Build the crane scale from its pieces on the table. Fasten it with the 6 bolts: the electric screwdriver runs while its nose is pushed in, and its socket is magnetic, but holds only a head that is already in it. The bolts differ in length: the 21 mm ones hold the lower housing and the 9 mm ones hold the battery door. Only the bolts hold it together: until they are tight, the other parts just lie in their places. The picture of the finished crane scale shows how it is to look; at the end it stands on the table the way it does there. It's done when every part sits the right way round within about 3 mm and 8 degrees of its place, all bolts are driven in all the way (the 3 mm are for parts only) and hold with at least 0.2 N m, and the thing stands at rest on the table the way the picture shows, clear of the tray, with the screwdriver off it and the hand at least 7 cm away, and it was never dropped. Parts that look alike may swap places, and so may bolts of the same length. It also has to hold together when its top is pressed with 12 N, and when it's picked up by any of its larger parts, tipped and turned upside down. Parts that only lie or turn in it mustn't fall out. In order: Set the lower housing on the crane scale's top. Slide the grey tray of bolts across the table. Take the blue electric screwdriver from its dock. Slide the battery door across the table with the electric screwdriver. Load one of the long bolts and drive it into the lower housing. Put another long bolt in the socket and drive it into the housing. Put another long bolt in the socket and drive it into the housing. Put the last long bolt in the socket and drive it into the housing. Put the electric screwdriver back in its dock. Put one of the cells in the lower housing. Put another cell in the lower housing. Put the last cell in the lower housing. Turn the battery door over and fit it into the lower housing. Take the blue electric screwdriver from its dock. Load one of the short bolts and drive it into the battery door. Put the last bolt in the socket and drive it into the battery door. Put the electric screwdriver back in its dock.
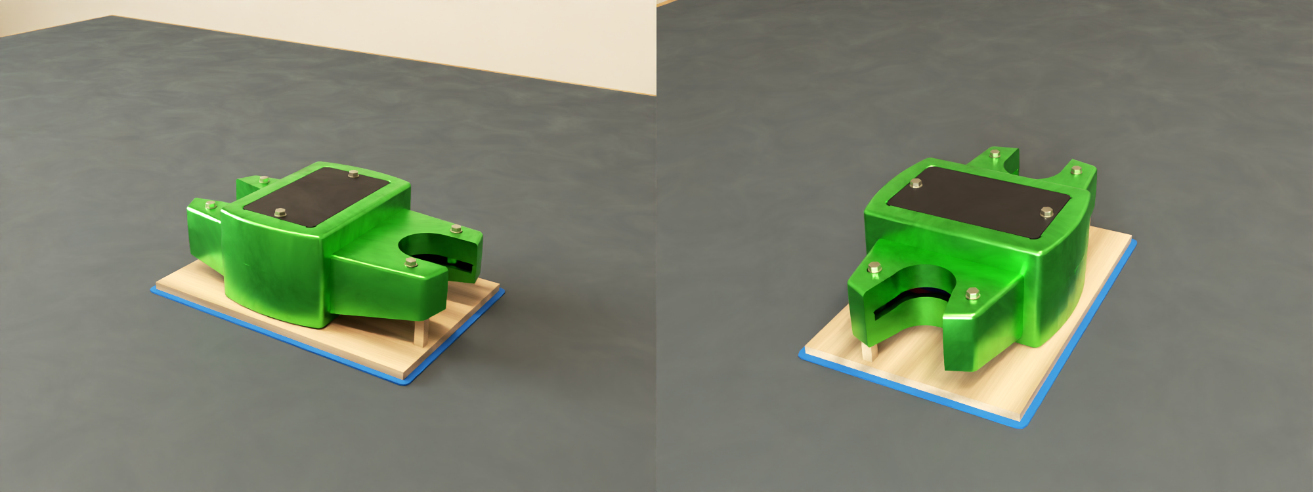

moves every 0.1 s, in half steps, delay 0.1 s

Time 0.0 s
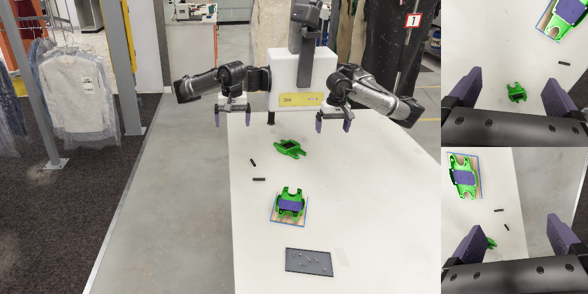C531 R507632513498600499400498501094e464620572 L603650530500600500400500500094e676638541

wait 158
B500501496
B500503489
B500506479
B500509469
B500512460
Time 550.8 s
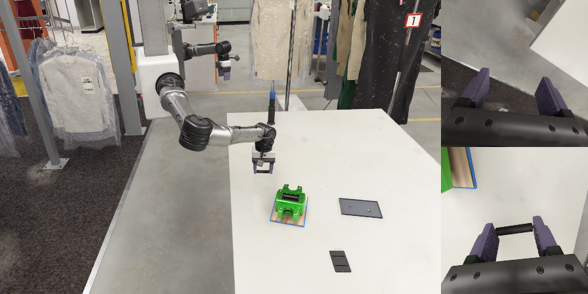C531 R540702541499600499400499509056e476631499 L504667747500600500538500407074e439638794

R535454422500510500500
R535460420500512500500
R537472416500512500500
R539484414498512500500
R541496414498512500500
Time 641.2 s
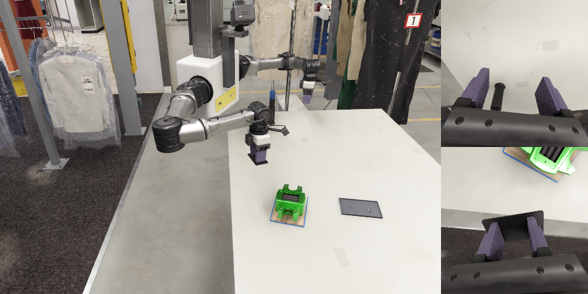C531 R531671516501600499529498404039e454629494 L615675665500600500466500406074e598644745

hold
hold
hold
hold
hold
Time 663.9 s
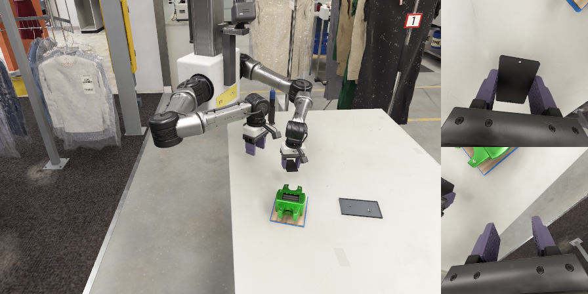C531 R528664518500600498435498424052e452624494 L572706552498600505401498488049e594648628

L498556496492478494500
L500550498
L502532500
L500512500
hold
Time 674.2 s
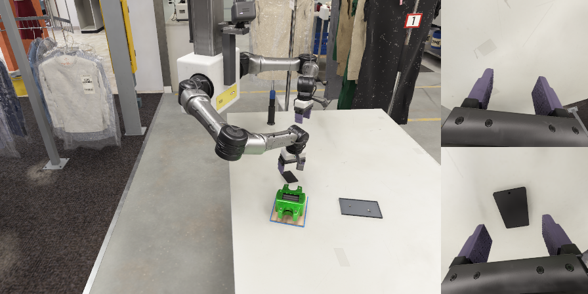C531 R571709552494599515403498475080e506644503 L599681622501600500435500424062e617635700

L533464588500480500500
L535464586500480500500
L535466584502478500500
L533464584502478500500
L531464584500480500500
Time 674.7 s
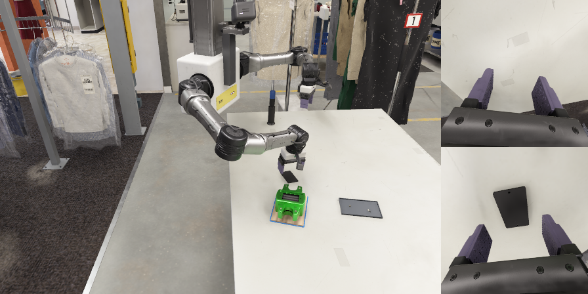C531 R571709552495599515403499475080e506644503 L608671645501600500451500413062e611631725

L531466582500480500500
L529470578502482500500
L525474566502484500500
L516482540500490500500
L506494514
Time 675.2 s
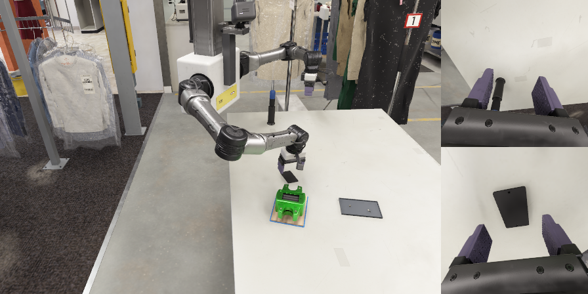C531 R571709552495599515403499475080e506644503 L616663665501600500466501406062e600628744

hold
hold
L500500500
hold
hold
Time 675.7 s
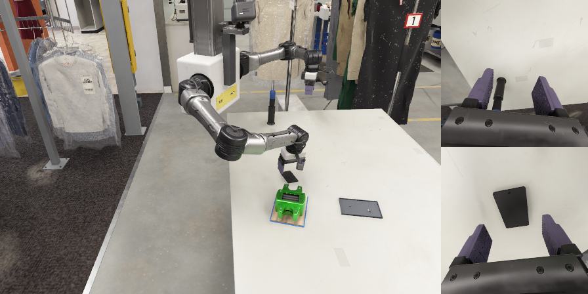C531 R571709552495599515403499475080e506644503 L616663666501600500466500406062e599628745

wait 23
R500502500500500500495
R502514494492500498500
R504530488480500496500
R504538488476500494500
R502536492480500494500
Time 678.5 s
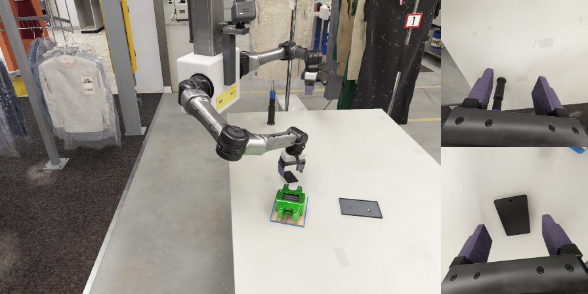C531 R571713550496600506403498475080e507645504 L616663666501600500466500406062e599628745

R500530494488500496500
R500526496
R500516498498500500495
R500506500500500500500
R500500502500500500495
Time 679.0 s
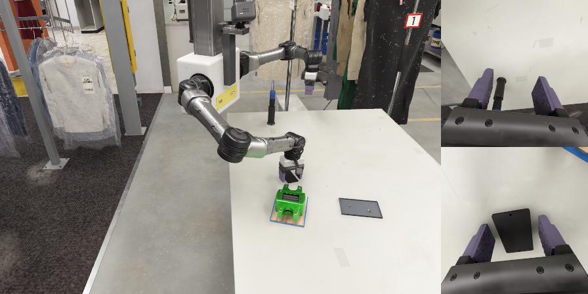C531 R571720549499600498403498475070e508648505 L616663666501600500466500406062e599628745

hold
R500500500500500500497
hold
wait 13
R500498500500500500494
hold
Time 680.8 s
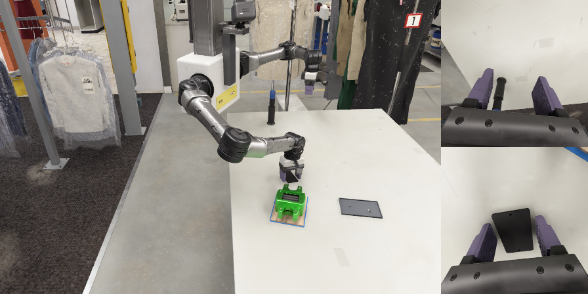C531 R571720549499600499403498475062e508648505 L616663666501600500466500406062e599628745

R502498500
hold
R500500500500500500494
hold
R500500500500500500494
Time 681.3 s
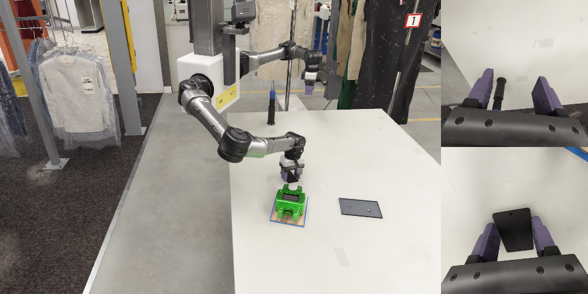C531 R572719549499600499403498475050e508648505 L616663666501600500466500406062e599628745

hold
R500500500500500500494
hold
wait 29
R500480498
R498452492e494470490
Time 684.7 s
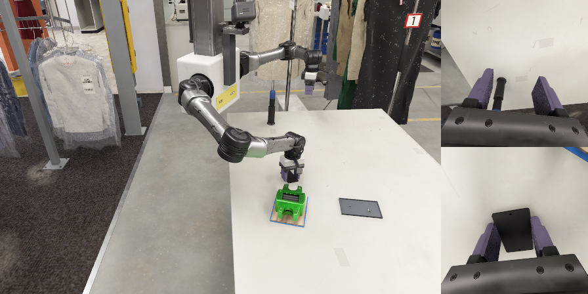C531 R571719549498600499403498475049e508648505 L616663666501600500466500406062e599628745

R496430478502494500500 Le500494500
R492422462502486502500
R493420448504478502500
R489428440504472502500
R489426434504468502500
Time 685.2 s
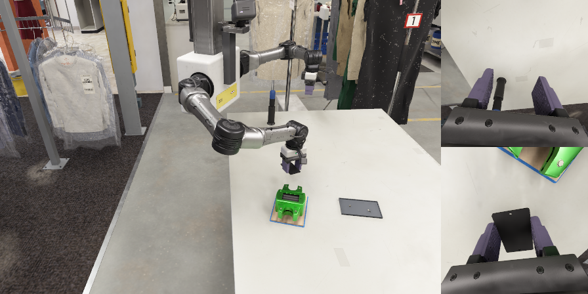C531 R570700541498600501407498464049e503637501 L616663666500600500466500406062e599627745

R489428432504466502500
R489432428504464502500
R489440422504462504500
R487460414504458504500
R483482406504454504500
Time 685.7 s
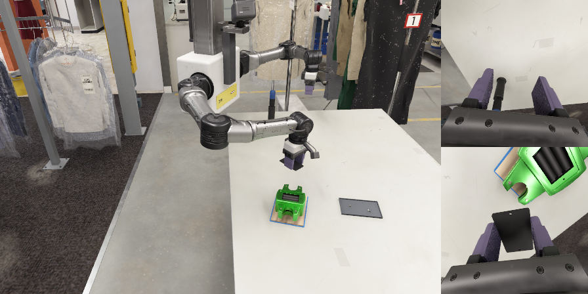C531 R567683521495600504424499436049e492629497 L616663666501600500466500406062e599627745

R483510406504454504500
R485530408502454506500
R485544412502456506500
R485548416502458506500
R489548440500466504500
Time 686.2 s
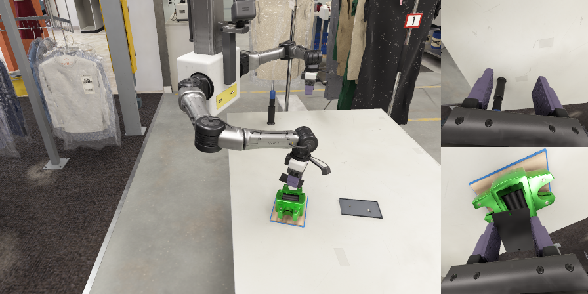C531 R563688497489599504456499410049e488631495 L616663666501600500466500406062e599627745

R496544472500476502500
R500532494
hold
hold
hold
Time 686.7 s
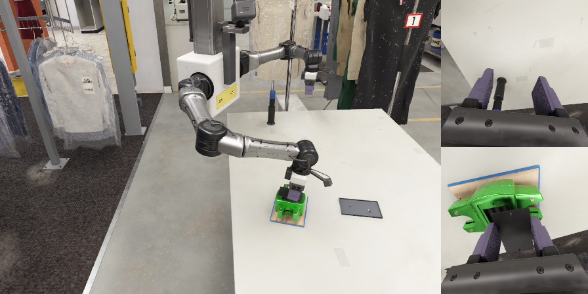C531 R562696491487599503469499405049e488635496 L616663666501600500466500406062e599627745

hold
hold
hold
hold
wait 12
R502504504496498496500
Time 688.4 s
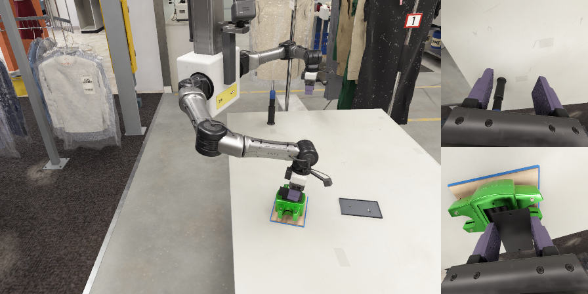C531 R562696491487599503469499405049e488635496 L616663666501600500466500406062e599627745

R506512514492498488500
R510520524488500480500
R510520526486500478500
R508518522488500480500
R506518514494500488500
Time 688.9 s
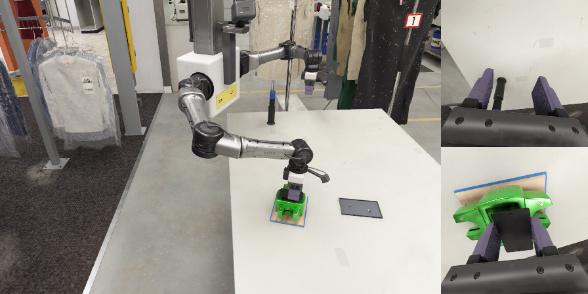C531 R564699495499600495469495405049e485636495 L616663666500600500466500406062e599627745

R502516506498500494500
R500510502
R500502500
hold
hold
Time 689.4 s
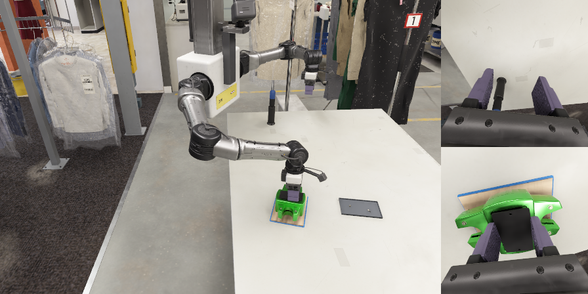C531 R564702497505600492469494405049e483638495 L616663666501600500466500406062e599627745

R500500500
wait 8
R500504500
R500508500
R500510502
R502510502
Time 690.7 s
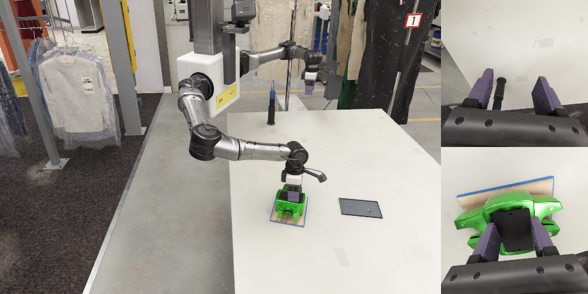C531 R564703497505600492469494405049e483638495 L616663666501600500466500406062e599627745

R500500500
hold
hold
hold
hold
hold
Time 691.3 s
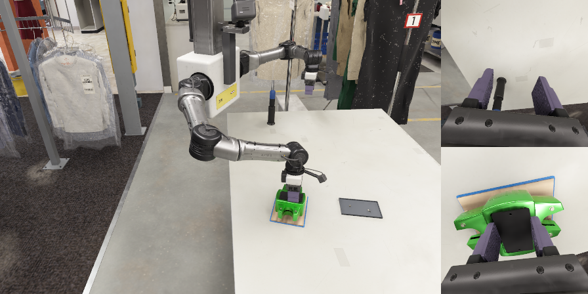C531 R564704497505600492469494405049e483639495 L616663666501600500466500406062e599627745

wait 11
R500500502498502500500
R498500504
R498500506
R496500506
R498502504504500500500
R498502504510500498515
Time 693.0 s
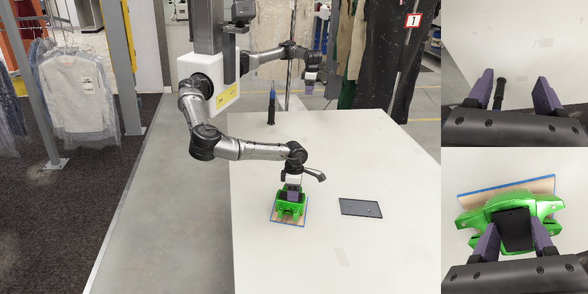C531 R564703498505599491468493406049e483638495 L616663666501600500466500406062e599627745

R498502504510500498509
hold
hold
hold
R500500500
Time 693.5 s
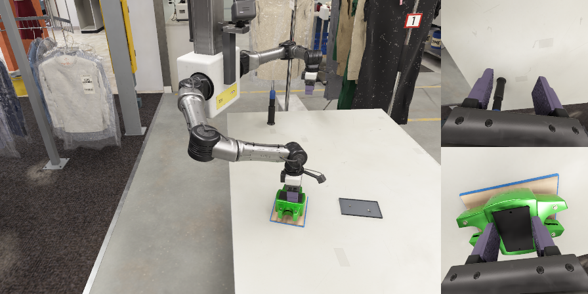C531 R564704498506600496468498405056e482639495 L616663666501600500466500406062e599627745

hold
hold
hold
hold
hold
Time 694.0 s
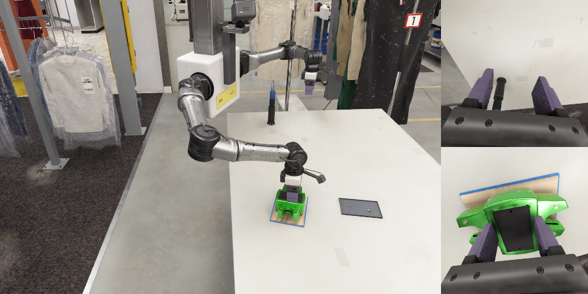C531 R564704498506600496468498405058e482639495 L616663666501600500466500406062e599627745

R500500500
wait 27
R500500500500500500508
R500482502
R500458504
R504444520500502500500
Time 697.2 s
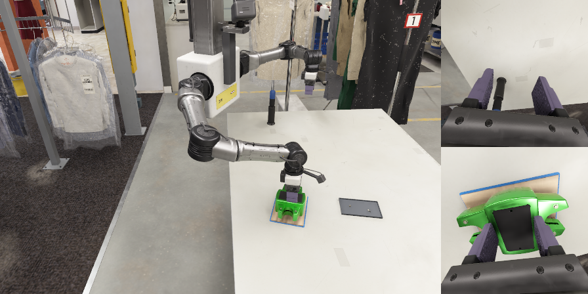C531 R564703498506600496468498405058e482639495 L616663666501600500466500406062e599627745

R508446546500504502500
R515452570500506502500
R521460584502508502500e534482506
R521464586502508502500
R519462586500508502500
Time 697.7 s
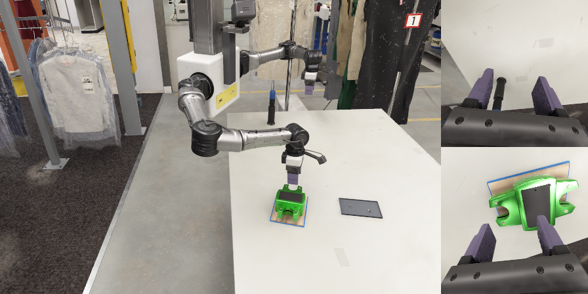C531 R567689511505600496464498407066e486634495 L616663666500600500466500406062e599627745

R517462586500508502500
R519460586502508500500
R519462586502508502500e552480517
R519462586502508502500
R519462586502508502500
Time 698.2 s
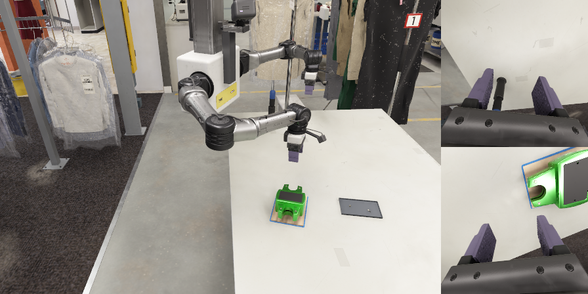C531 R572679534503600496457498410066e498630499 L616663666501600500466500406062e599627745

R519462588502508500500
R519464588500508502500
R521464586500508502500e562474537
R521464586502508502500 Le500502500
R517462586502508502500
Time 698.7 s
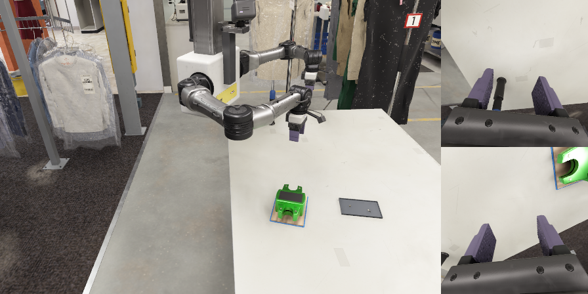C531 R577670557502600496450498413066e514625506 L616663666501600500466500406062e599628745

R519460586502508500500
R519466584502508500500
R519462586502508500500
R519464586502508502500
R517468578500506502500
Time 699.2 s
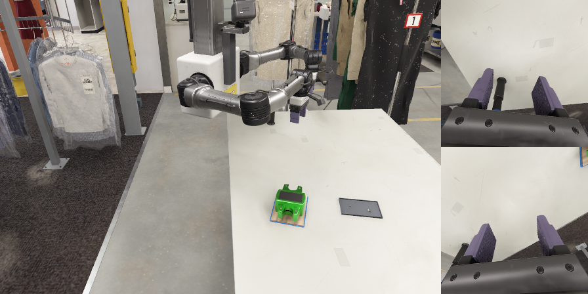C531 R582660580501600498444498417066e529618519 L616663666501600500466500406062e599627745

R515472566500506500500
R510480544
hold
hold
hold
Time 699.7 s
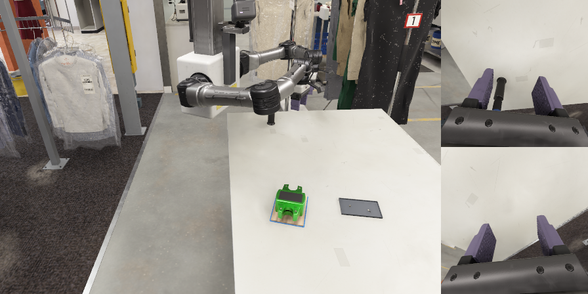C531 R585654594500600498441498420066e538614529 L616663666501600500466500406062e599627745

R500500500
B499500501
B496498507
B490494518
B482490532
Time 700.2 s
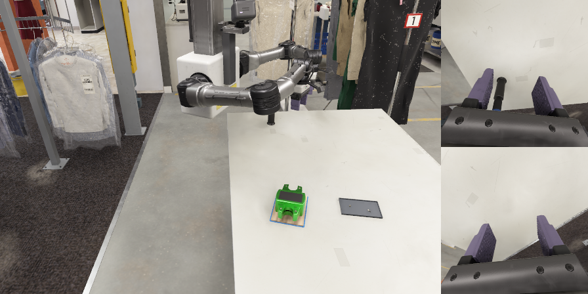C531 R585653595500600498441498419066e538614529 L615663667501600500467500406062e597627746

B474486546
B468483557
B462482565
B456483572
B453484576
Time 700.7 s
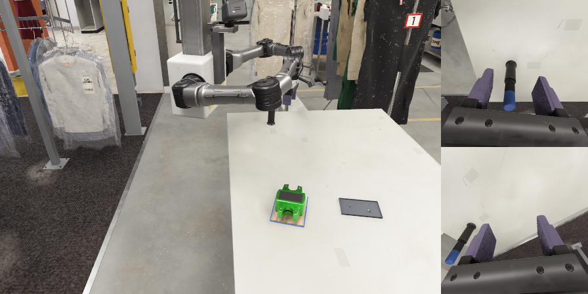C531 R576653612500600498456498410066e541614540 L593663688501600500483500401062e562627764

B451486578
B451489576
B453492573
B458495567
B463498558
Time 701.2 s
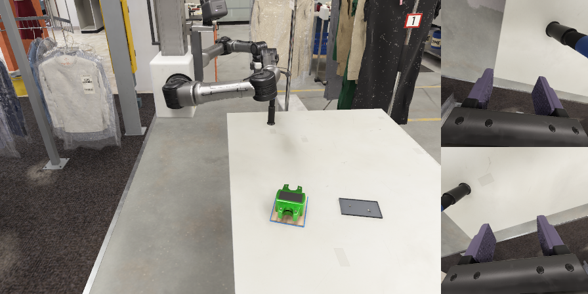C531 R553654643501600498482498402066e540614564 L549663721501600500511500401062e499627785

B470500547
B478501535
B487501522
hold
hold
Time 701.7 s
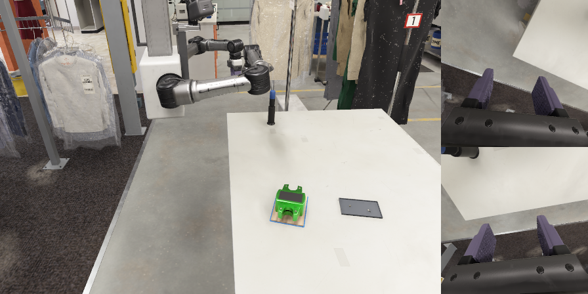C531 R537654661501600498498498400066e537614580 L521663737500600500527500404062e461627792

hold
R500500500500500502500
hold
hold
hold
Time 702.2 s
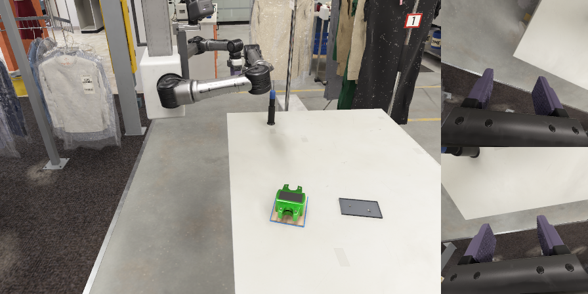C531 R537654661501600498498498400066e537614580 L521663737500600500527500404062e461627792

hold
hold
hold
hold
hold
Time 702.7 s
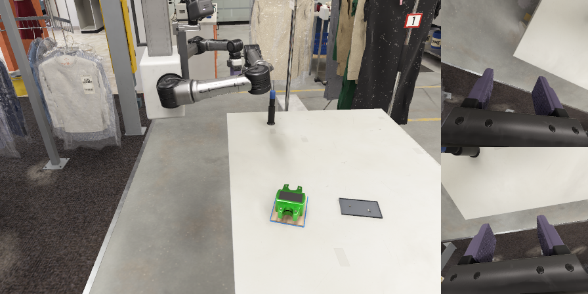C531 R537654661501600498498498400066e537614581 L521663737500600500527500404062e461627792

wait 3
R512502510
R532506526
R552510545
R565512557
R571514561
